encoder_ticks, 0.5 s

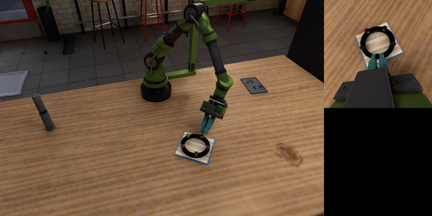R joints -53 34 -19 115 -60 50 114, 389 118 50, 40 -51 -76, -78 -62 1, 11. Camera 1023 -227 782, -74 19 -65, 26 96 -2
1441,2434,1829,3360,1360,2615,3351,11

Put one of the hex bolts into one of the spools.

1441,2448,1829,3360,1358,2603,3368,7
